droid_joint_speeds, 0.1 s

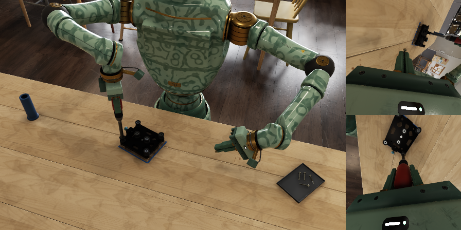R joints 118 27 -98 97 -110 106 -85, 509 -99 217, 0 0 -100, 87 50 0, 34. L joints 93 70 -105 96 -52 64 -26, 473 262 83, 0 -81 -59, -6 -59 81, 3. Torso joints 234. Base. Camera 1168 294 917, -68 -20 -71, -30 95 2

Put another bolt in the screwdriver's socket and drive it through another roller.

[0.00, 0.00, 0.00, 0.02, 0.00, 0.00, 0.01, 1.00, -0.45, -0.14, 0.36, 0.01, 0.42, -0.13, -1.42, 1.00, 0.000, 0.000, 0.000, 0.00]
